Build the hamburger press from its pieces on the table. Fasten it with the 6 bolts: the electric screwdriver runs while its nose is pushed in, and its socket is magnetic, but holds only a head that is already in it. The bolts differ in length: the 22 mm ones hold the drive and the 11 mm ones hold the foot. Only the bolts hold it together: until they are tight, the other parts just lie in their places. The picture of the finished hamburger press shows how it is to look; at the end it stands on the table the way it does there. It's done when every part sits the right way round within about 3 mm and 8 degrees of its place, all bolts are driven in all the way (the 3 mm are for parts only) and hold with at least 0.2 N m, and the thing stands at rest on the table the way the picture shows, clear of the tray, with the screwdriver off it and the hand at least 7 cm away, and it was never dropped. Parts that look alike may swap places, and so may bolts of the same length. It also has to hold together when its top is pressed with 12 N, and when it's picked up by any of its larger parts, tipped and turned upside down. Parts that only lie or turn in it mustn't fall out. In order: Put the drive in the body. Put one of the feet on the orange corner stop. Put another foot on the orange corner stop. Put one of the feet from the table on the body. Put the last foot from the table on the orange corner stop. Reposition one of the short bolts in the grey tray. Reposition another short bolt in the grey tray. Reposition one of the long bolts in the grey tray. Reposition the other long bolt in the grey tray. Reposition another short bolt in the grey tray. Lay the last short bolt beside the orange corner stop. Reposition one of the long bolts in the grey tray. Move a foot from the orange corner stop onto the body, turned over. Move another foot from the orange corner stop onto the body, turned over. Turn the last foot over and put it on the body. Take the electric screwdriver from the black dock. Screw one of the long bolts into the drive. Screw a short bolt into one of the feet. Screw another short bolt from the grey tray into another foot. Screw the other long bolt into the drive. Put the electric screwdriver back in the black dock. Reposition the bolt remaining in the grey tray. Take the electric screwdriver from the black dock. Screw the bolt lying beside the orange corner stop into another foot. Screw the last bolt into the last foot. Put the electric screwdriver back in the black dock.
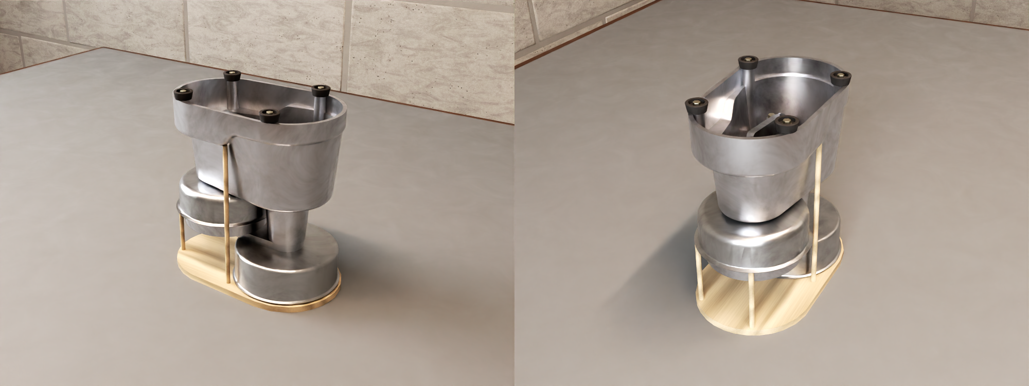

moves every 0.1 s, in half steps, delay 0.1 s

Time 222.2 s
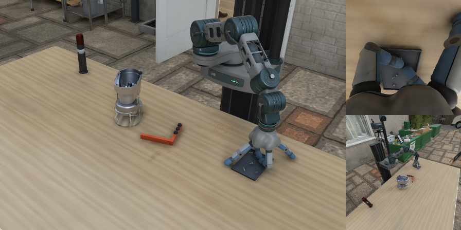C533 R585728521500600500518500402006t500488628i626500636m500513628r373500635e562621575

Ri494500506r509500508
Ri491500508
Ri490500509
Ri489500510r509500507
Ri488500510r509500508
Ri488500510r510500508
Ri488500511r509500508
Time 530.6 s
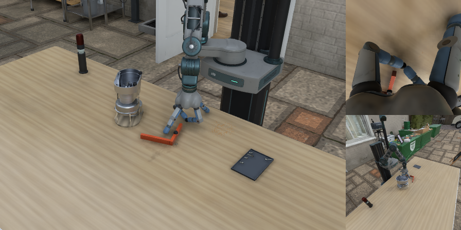C533 R520726581500600500567500426009t500486628i621500641m500514627r381500642e524597615

R502506500
R502510502
R502512502
R500516500m500499500
R500518498r501500501
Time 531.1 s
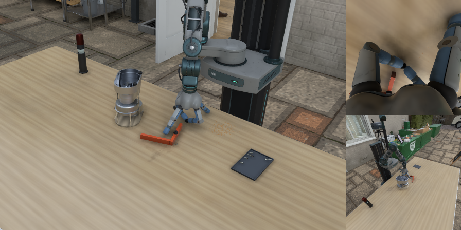C533 R520727581499600500567500426009t500487628i622500640m500515627r379500641e524598615

R500520498
R497520497r501500501
R497518497
R495518495
R495518495
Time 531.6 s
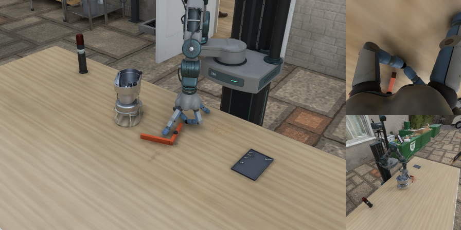C533 R520728581499600500567500426009t500487628i626500637m500514627r376500638e524599613

hold
R497516497
hold
hold
hold
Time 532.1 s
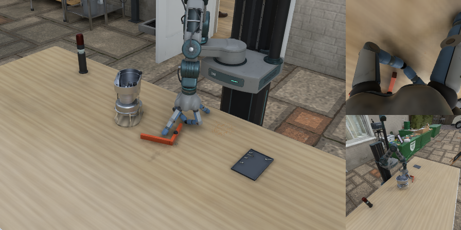C533 R519728580499600499567500426008t500487627i627500635m500514627r375500638e524599613

hold
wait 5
Ri494500506
Rt500497500i495500505m500503500r502500502
Rt500493500i496500504m500506501r501500501
Rt500492500m500507501
